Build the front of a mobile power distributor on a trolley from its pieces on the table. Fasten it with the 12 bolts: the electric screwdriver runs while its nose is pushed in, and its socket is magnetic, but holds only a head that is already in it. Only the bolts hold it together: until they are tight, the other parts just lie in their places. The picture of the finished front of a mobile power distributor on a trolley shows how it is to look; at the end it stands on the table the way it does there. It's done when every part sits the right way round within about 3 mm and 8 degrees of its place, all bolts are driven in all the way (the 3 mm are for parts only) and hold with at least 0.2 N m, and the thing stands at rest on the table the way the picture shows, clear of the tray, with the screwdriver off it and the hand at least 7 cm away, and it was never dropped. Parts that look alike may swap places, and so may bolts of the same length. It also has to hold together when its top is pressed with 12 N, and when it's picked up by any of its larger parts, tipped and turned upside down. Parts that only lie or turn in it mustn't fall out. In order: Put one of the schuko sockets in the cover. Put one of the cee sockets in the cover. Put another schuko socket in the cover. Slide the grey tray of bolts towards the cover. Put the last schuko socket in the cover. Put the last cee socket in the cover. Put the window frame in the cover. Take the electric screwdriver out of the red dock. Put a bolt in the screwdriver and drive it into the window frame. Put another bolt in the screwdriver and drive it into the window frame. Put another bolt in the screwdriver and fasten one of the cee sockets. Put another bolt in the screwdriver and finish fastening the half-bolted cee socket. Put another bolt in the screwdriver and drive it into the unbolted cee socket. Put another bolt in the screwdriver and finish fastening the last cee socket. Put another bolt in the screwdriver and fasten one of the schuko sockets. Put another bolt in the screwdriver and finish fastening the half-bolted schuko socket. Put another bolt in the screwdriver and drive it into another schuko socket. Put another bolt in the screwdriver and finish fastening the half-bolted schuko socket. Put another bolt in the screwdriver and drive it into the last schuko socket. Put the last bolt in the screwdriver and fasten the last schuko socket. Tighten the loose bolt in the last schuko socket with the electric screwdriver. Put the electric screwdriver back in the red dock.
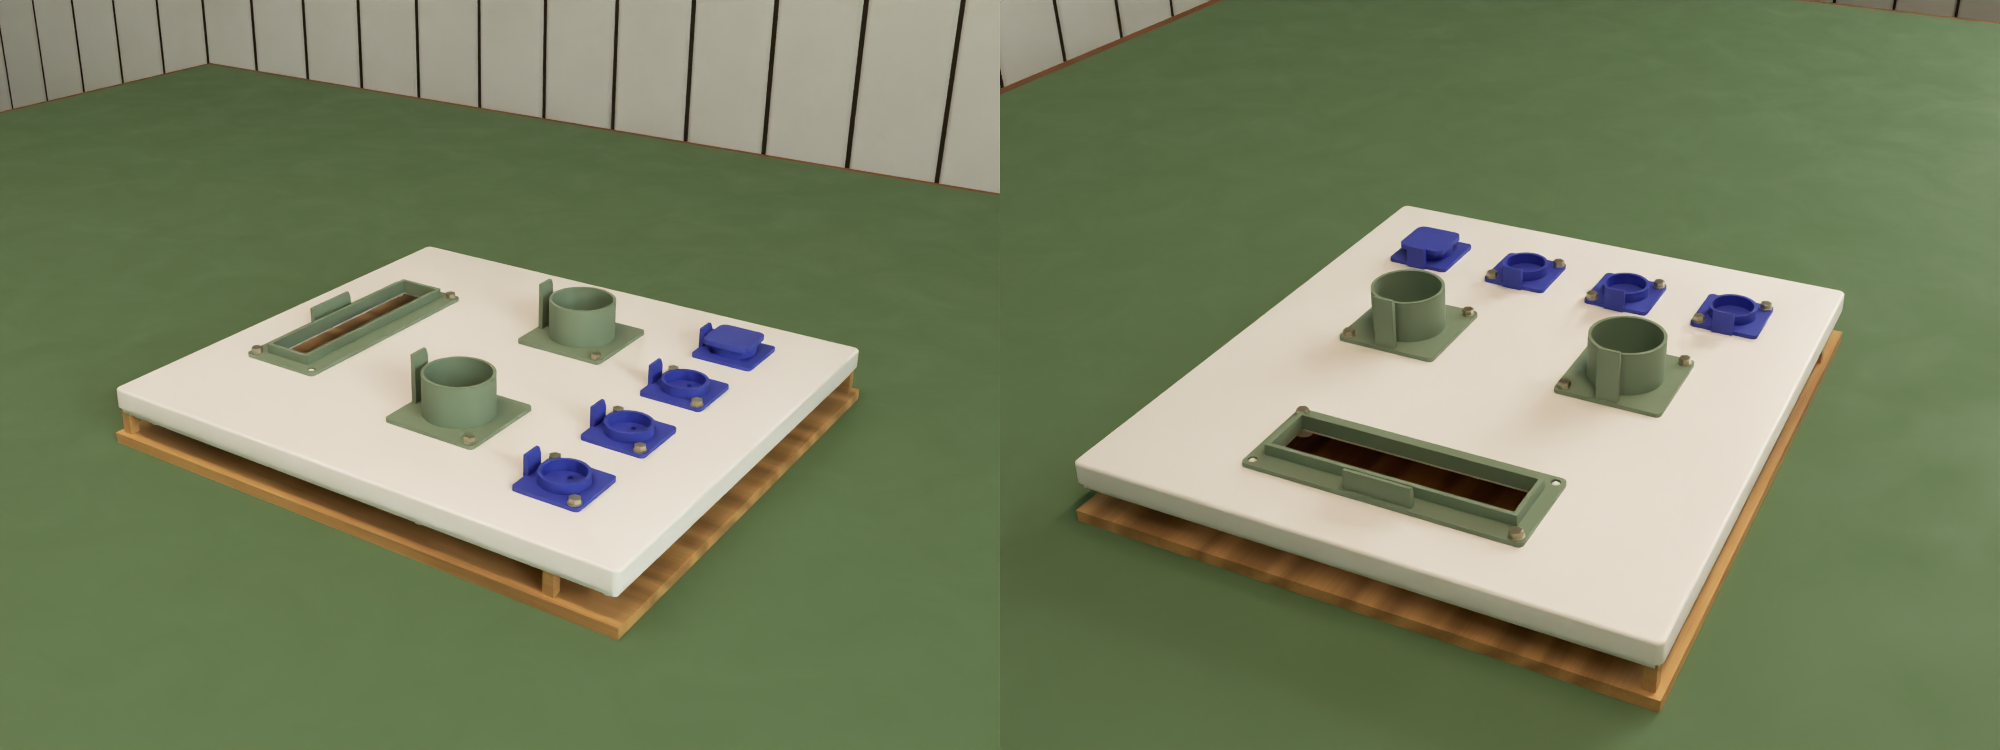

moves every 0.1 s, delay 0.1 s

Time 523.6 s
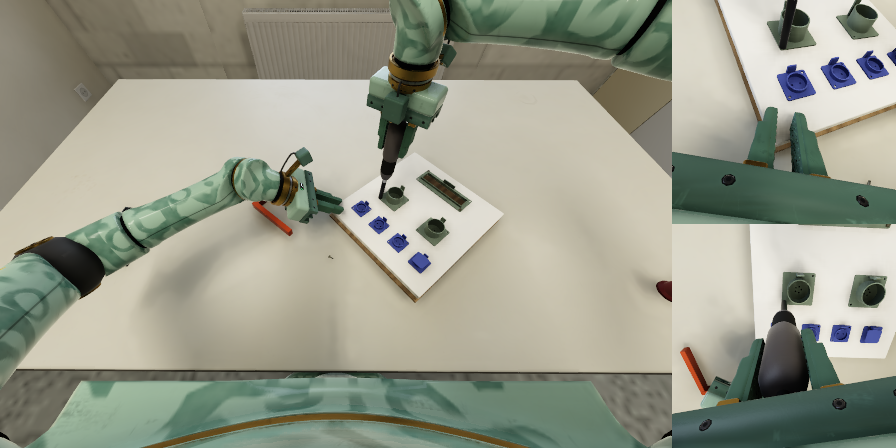C558 R524584345500600499581499442034e584519304 L499620335581557514517500401014e401580284 E500558

hold
R501501499500500501500
hold
R501501499
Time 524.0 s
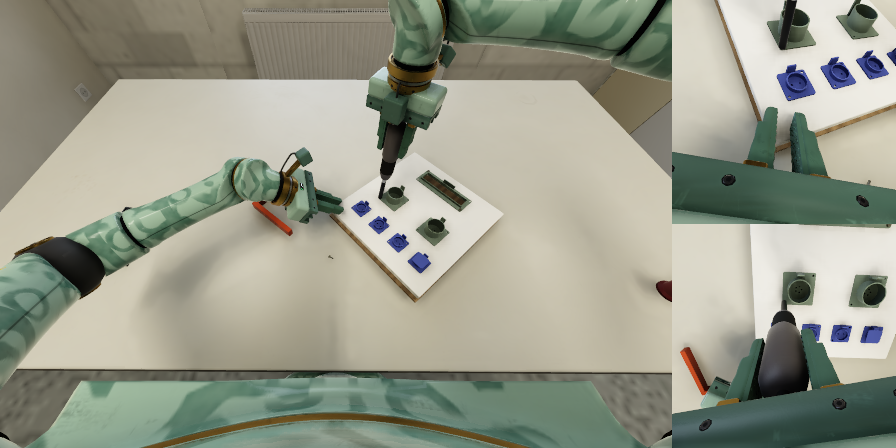C558 R524584345500600500581500442034e585519304 L499620335581557514517500401014e401580284 E500558

R501501500
R500501500
hold
hold
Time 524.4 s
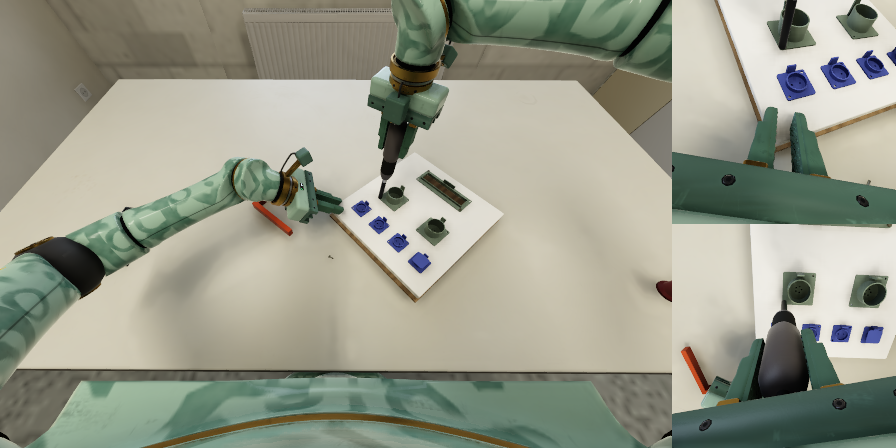C558 R524584345500600499581500442034e584519304 L499620335581557514517500401014e401580284 E500558

hold
R500500499
R500498499
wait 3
R499498500
hold
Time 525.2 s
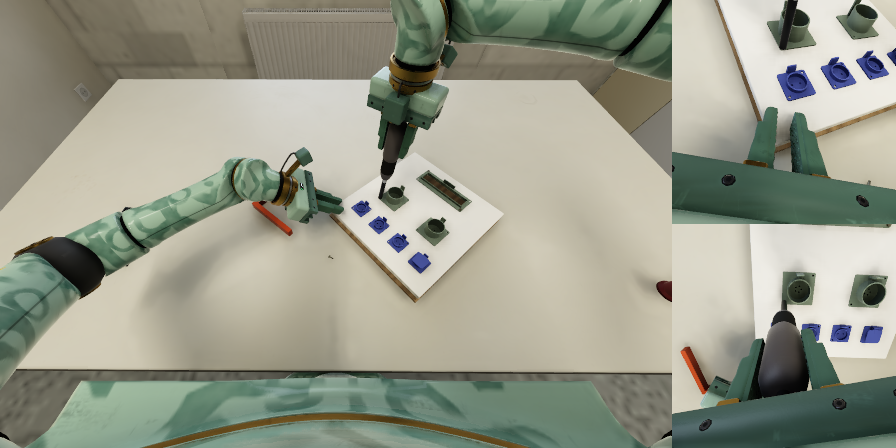C558 R524584345500600499581500442034e584519304 L499620335581557514517500401014e401580284 E500558

hold
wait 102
R500497499 L499501499500500501500
R501494499 L495496497500500503500
R501490500 L492490493499500506540
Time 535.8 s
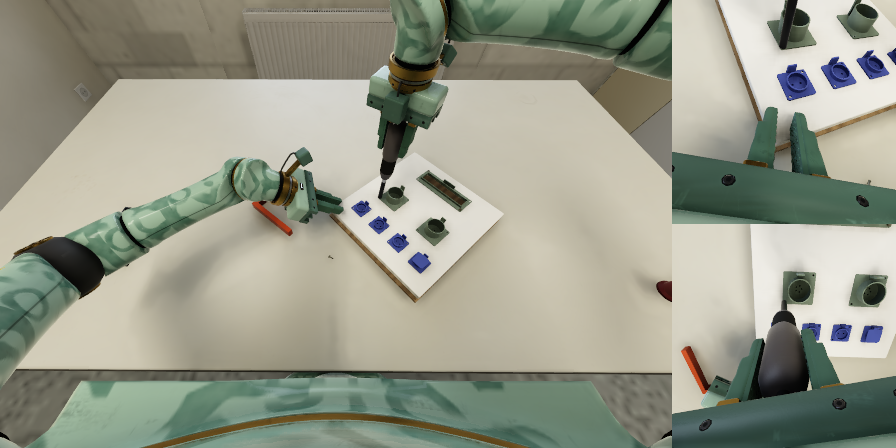C558 R524583345500600499581500442034e584519303 L498619335580558514517500401014e400579284 E500558

R500486499 L493484486498501511540
R499484499 L497482480497501518528
R500483501 L502484474495500526500
R503483504 L505488470494500532500
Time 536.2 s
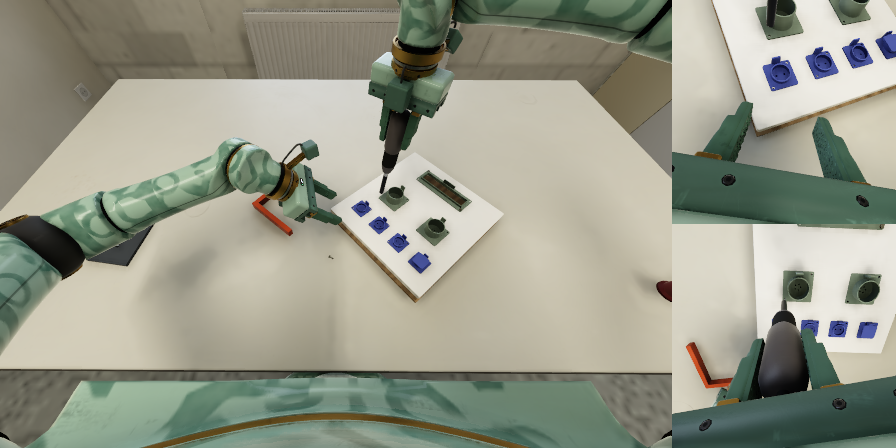C558 R524577345500600499581500442034e584515303 L496612327563577510517500401060e400569291 E500558

R507485509 L506494467494500536500
R510487516 L505500467494500536500
R513490522 L504506471495500532500
R515493525 L502509477496500525500
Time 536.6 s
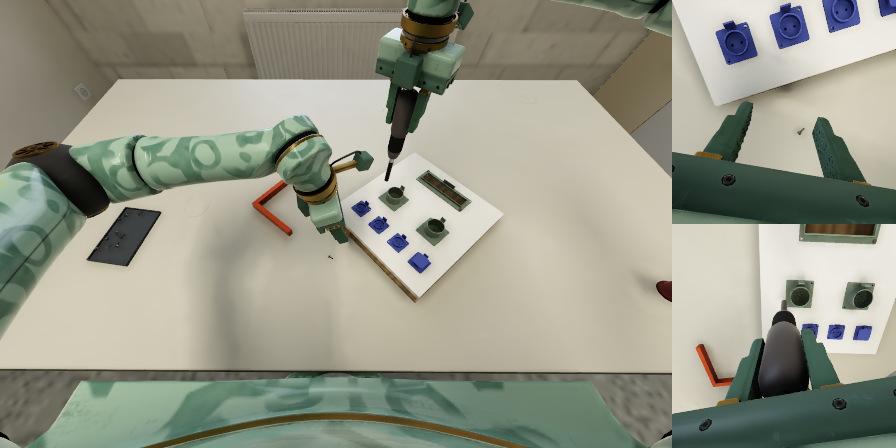C558 R528572352500600499581500442034e582513303 L497610314519598504517500401060e419553306 E500558

R514495523 L501509485497500517500
R510495518 L501507491498500510500
R506497510 L500504495
L500501498500501501500
